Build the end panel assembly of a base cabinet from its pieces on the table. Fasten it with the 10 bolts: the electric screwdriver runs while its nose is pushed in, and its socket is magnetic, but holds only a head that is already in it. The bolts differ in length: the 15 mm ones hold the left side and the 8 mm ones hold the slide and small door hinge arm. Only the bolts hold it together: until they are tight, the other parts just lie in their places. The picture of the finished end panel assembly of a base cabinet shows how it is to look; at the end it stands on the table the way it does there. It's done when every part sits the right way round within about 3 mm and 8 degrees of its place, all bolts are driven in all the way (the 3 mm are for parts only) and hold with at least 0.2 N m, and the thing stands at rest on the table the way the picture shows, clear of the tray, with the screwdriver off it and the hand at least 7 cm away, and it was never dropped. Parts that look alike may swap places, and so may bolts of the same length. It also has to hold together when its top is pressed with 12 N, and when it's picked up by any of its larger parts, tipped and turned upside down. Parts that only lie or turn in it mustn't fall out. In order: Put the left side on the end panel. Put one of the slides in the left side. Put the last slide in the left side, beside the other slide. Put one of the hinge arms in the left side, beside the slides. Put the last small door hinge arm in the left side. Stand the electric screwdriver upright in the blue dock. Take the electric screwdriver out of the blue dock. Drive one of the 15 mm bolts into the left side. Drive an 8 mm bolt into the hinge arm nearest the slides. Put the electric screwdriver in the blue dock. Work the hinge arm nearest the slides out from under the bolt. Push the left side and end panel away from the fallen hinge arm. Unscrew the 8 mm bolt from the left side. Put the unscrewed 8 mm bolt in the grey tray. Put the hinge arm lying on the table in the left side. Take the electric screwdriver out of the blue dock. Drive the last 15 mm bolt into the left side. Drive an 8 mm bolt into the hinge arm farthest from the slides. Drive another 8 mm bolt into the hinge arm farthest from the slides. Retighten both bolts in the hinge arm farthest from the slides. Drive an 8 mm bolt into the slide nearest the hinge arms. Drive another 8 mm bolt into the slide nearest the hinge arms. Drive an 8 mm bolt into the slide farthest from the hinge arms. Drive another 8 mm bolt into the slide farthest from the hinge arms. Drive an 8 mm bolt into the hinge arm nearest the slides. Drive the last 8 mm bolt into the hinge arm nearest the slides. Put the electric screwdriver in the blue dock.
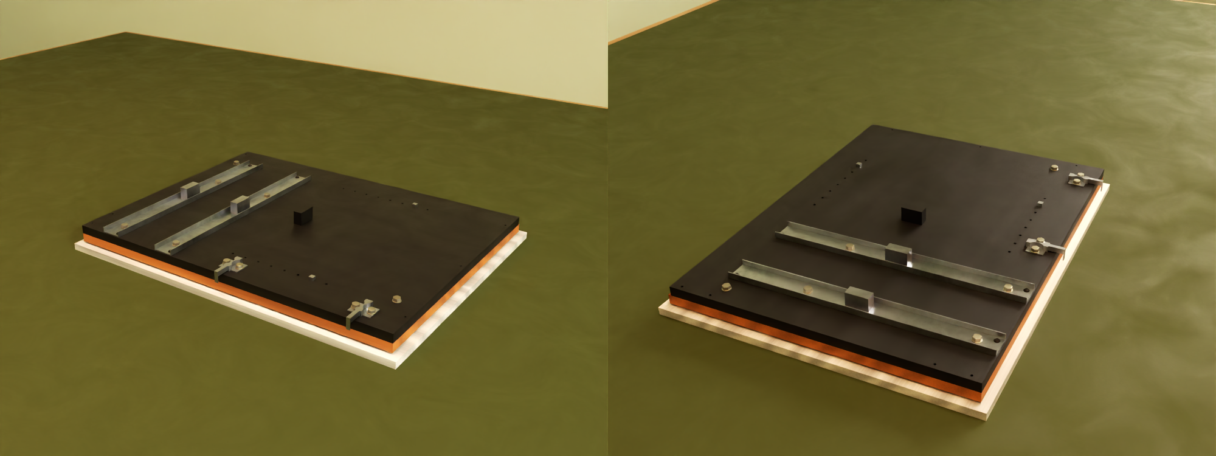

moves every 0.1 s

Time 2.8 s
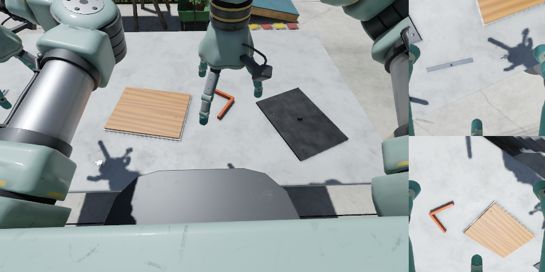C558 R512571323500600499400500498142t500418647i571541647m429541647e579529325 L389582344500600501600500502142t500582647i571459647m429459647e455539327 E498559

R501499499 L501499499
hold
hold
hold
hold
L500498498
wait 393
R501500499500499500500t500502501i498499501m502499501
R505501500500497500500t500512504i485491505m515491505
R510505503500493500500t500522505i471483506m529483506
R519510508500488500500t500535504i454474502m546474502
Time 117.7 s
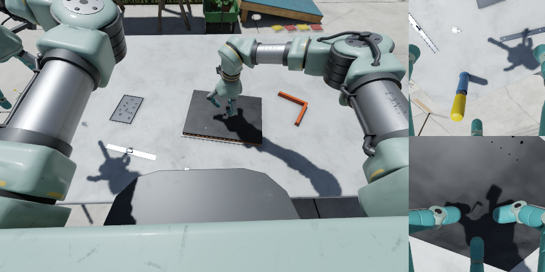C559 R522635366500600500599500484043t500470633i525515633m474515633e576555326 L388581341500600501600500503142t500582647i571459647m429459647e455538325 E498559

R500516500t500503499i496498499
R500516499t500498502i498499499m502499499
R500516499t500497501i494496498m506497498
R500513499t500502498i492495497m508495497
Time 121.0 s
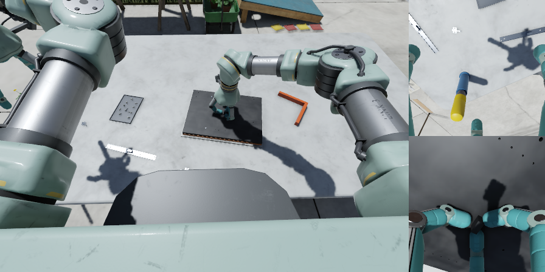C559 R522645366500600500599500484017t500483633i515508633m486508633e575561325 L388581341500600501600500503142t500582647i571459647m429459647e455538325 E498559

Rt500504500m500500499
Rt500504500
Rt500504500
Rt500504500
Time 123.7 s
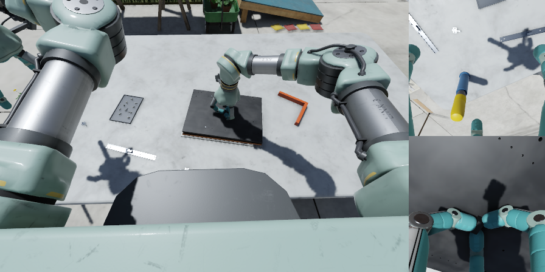C559 R522644366500600500599500484010t500491632i513508632m487507632e575560325 L388581341500600501600500503142t500582647i571459647m429459647e455538325 E498559

R500490499
R500491498i480488482
R500493498
hold
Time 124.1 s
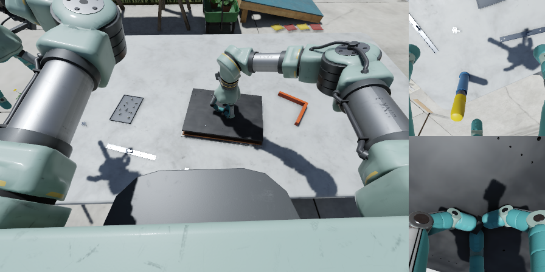C559 R522642366500600500599500484010t500491632i513508632m487507632e575559325 L388581341500600501600500503142t500582647i571459647m429459647e454538325 E498559

R501496499
hold
hold
hold
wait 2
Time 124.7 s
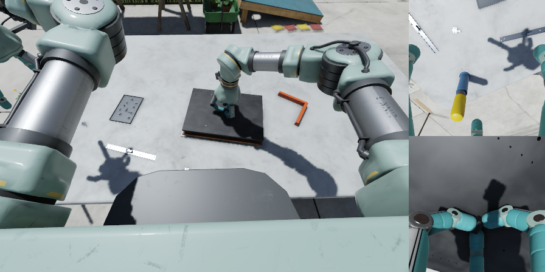C559 R522642366500600500599500485010t500491632i513508632m487507632e575558325 L388581341500600501600500503142t500582647i571459647m429459647e455538325 E498559

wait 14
Rm520489483
hold
hold
hold
hold
hold
hold
hold
hold
hold
hold
Ri480488481
hold
hold
hold
hold
hold
hold
hold
hold
hold
Ri480487481
hold
hold
hold
hold
hold
hold
hold
hold
Rt500514489
hold
hold
hold
hold
hold
hold
hold
hold
hold
hold
Rm519488484
hold
hold
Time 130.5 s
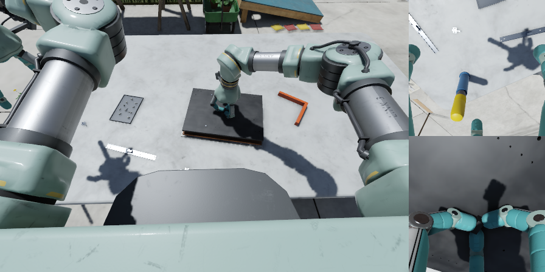C559 R522642366500600500599500485010t500491632i513508632m487507632e575558325 L388581341500600501600500503142t500582647i571459647m429459647e455538325 E498559

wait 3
R500498498
R500500498
R501502497501500500500
R501504497502501500500
R502504496
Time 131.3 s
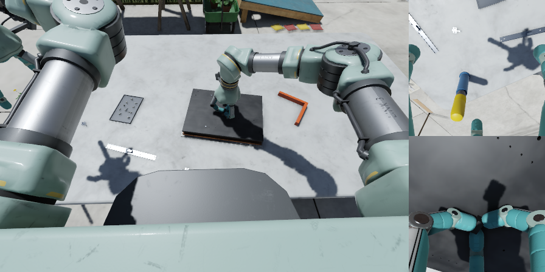C559 R522643366500600501599500484010t500491632i513508632m487507632e575559325 L388581341500600501600500503142t500582647i571459647m429459647e455538325 E498559

R502504497502501500500
R502504497
R501503498i480487480
R500502498
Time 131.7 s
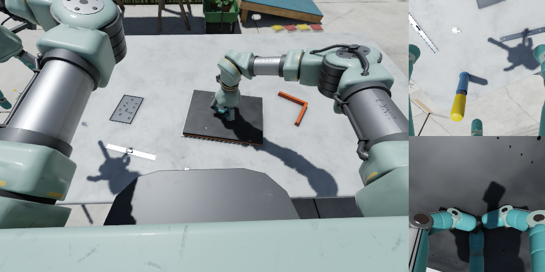C559 R522645365500600502599500484010t500491632i513508632m487507632e576560325 L388581341500600501600500503142t500582647i571459647m429459647e454538325 E498559

hold
R500497499
hold
hold
hold
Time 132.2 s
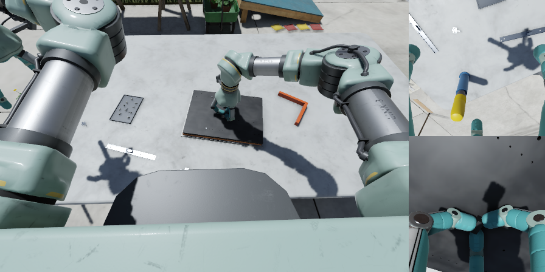C559 R522645365500600502599500484010t500491632i513508632m487507632e576560325 L388581341500600501600500503142t500582647i571459647m429459647e454538325 E498559

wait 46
R501498498
hold
hold
R501498499
R501499499
hold
R501500499
hold
hold
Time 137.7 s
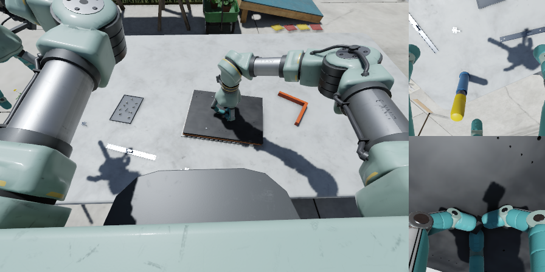C559 R523645365500600502599500484010t500491632i513508632m487507632e576560325 L388581341500600501600500503142t500582647i571459647m429459647e455538325 E498559

hold
hold
hold
hold
hold
hold
hold
hold
hold
hold
hold
hold
hold
hold
hold
hold
hold
hold
hold
hold
hold
hold
hold
hold
hold
hold
hold
hold
hold
hold
hold
hold
hold
hold
Rm519488485
hold
hold
hold
hold
hold
hold
hold
hold
hold
hold
hold
hold
hold
hold
hold
R500500499
hold
hold
hold
hold
Ri480486479
R500501499
hold
hold
hold
hold
hold
hold
hold
hold
hold
hold
hold
hold
hold
hold
hold
hold
hold
hold
hold
hold
hold
hold
hold
hold
hold
hold
hold
Rm519488484
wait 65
R500502499t500512492i484488485m515490488
Rt500505497i493495495m506496496
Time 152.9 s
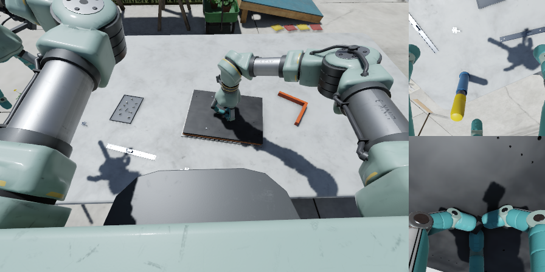C558 R522645366500600502599500484010t500491632i514508632m487507632e576560325 L388581341500600501600500503142t500582647i571459647m429459647e454538325 E498559

Rt500499500i501500500m500500501
Rt500498500i502501500m498501500
Rt500496500i503502500m497502500
Rt500496500i503502500m496502500
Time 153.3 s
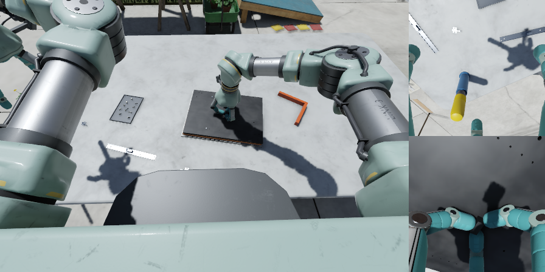C558 R522645366500600502599500484014t500489632i515509632m486507631e576561325 L388581341500600501600500503142t500582647i571459647m429459647e454538325 E498559

Rt500487502i508505500m492505501
Rt500485502i509505501m491506502
Rt500486502i509505501m491506502
Rt500490501i504502501m492505502
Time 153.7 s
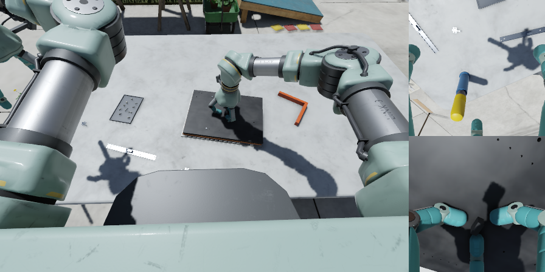C559 R522645366500600502599501484033t500476632i523513632m480512631e576560325 L388581341500600501600500503142t500582647i571459647m429459647e454538325 E498559

Ri501500501
R500500498t500500501i497498501m500500502
R500497498t500494502i506503503m493504503
R501490498t500488508i512507509m487508510
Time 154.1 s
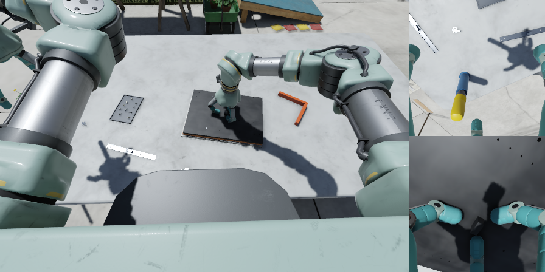C559 R522645366500600502599501484039t500472633i523513633m477514632e576560325 L388581341500600501600500503142t500582647i571459647m429459647e455538325 E498559

R501483498t500487508i506504502m493504503
R501474497t500494504i512507507m487508508
R500467496t500491508i512507509m485509510
R500467497t500492507i511506509m489506509
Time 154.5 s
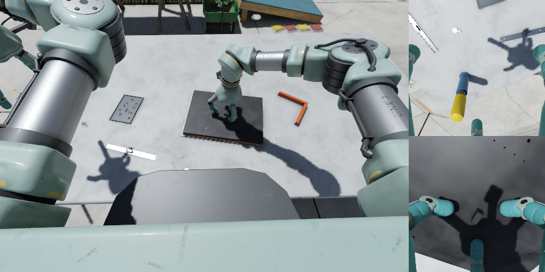C559 R522640365500600502599500484063t500461640i534520639m465520640e577556325 L388581341500600501600500503142t500582647i571459647m429459647e455538325 E498559

R500472497i505503505m496502505
R500482498
Rt500499500m502499500
hold
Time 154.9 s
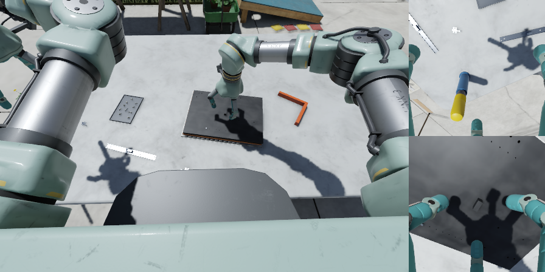C559 R522632365500600502599500484080t500453647i542524646m458524647e579552325 L388581341500600501600500503142t500582647i571459647m429459647e455538325 E498559

hold
hold
hold
hold
hold
hold
hold
hold
hold
hold
hold
hold
hold
hold
R501498499
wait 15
R500499499t500505498i496497499m504497499
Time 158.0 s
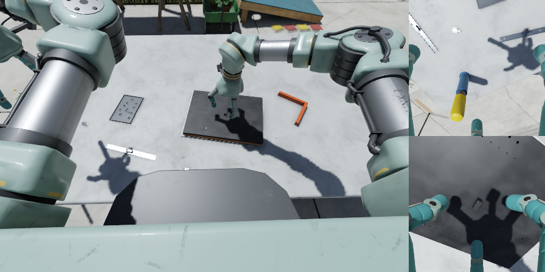C559 R522632365500600502599500484080t500453647i542524646m458524647e579552325 L388581341500600501600500503142t500582647i571459647m429459647e455538325 E498559

R500501499
R500503499t500509494i490494492m509494492
R500507500t500510491i488494487m511494487
R500509500499500500500t500512488i489494488m511494487
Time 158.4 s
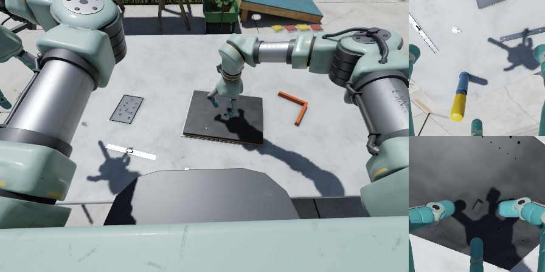C559 R522633365500600502599500484054t500464639i530517637m470517637e578552325 L388581341500600501600500503142t500582647i571459647m429459647e455538325 E498559

R500512500499499500500t500510492i491495493m509495493
R500513499498499500500i493496497m508496497
R500515499t500503499i496497500m504498500
R500515499t500503500i497498500m504498500
